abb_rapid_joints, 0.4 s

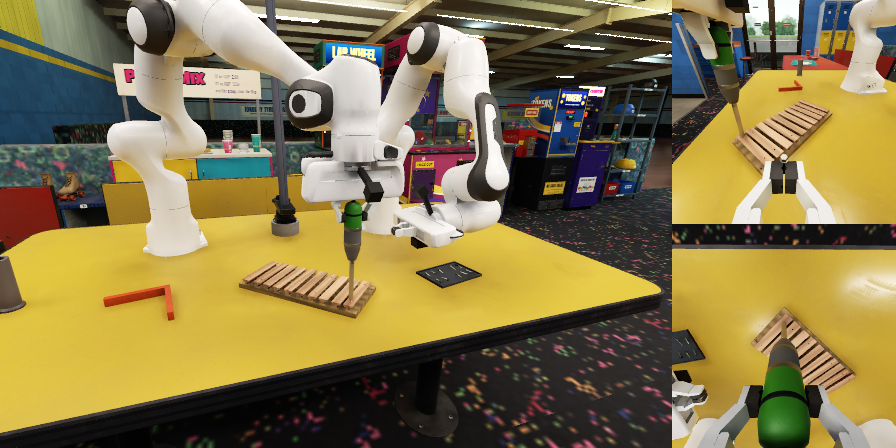R joints 24 25 17 103 -9 53 45, 562 51 218, 0 0 -100, 0 -100 0, 36. L joints -27 25 20 142 78 79 16, 459 209 136, 0 -99 -10, -100 0 0, 2. Camera 1155 -174 401, -91 29 -30, 30 95 1
T_ROB_R: MoveAbsJ [23.7,24.8,17.4,103.1,-8.9,53.3,44.7], vmax, fine, tool0;
T_ROB_R: g_MoveTo 36.1;
T_ROB_L: MoveAbsJ [-27.3,24.6,20.1,142.2,77.6,78.6,16.2], vmax, fine, tool0;
T_ROB_L: g_MoveTo 1.7;

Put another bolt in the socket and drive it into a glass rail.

T_ROB_R: MoveAbsJ [23.7,25.1,17.3,103.3,-8.9,52.8,44.8], vmax, fine, tool0;
T_ROB_R: g_MoveTo 0.1;
T_ROB_L: g_MoveTo 0.0;
